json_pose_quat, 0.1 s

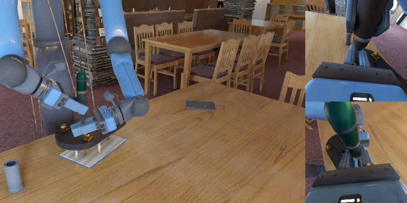R 526 -111 221, 7 80 -60, 99 -14 -6, 30. L 516 -131 140, -22 -95 -24, -98 21 6, 14. Base. Camera 1292 -402 573, -74 55 -38, 58 81 3
{"right": {"position": [0.526, -0.111, 0.221], "rotation": [0.314, -0.682, -0.577, -0.320], "gripper": 0.030}, "left": {"position": [0.516, -0.131, 0.140], "rotation": [0.492, 0.509, -0.602, 0.370], "gripper": 0.014}, "base": [0.000, 0.000, 0.000]}

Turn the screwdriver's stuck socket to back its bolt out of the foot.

{"right": {"position": [0.526, -0.110, 0.221], "rotation": [0.315, -0.680, -0.575, -0.327], "gripper": 0.000}, "left": {"position": [0.514, -0.128, 0.139], "rotation": [0.490, 0.511, -0.603, 0.368], "gripper": 0.000}}
